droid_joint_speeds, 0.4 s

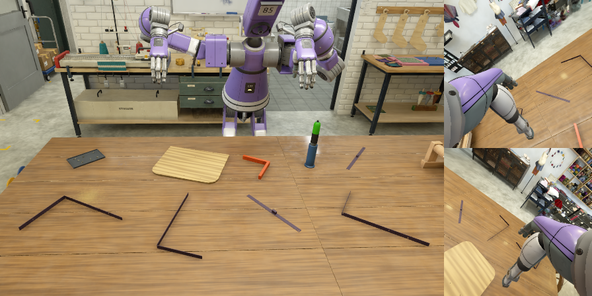R joints 33 107 19 106 101 -73 22, 452 -393 1189, 1 0 -100, 100 0 1, 96, tips 15 -12 123, 21 106 124, 4 106 125, -13 107 122. L joints 117 20 -43 88 51 -115 44, 575 96 1212, -1 0 -100, -100 -1 1, 96, tips 15 12 123, 21 -106 124, 4 -106 125, -13 -107 122. Torso joints 416. Base. Camera 1622 -227 1547, -86 5 -50, 4 100 2

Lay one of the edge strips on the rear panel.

[0.01, -0.01, 0.00, 0.01, 0.00, -0.01, 0.00, 0.00, 0.000, 0.000, 0.000, 0.000, 0.000, 0.000, 0.000, 0.000, 0.000, 0.000, 0.000, 0.000, 0.00, 0.00, 0.00, 0.01, 0.00, -0.01, 0.00, 0.00, 0.000, 0.000, 0.000, 0.000, 0.000, 0.000, 0.000, 0.000, 0.000, 0.000, 0.000, 0.000, 0.000, 0.174, 0.133, 0.000]
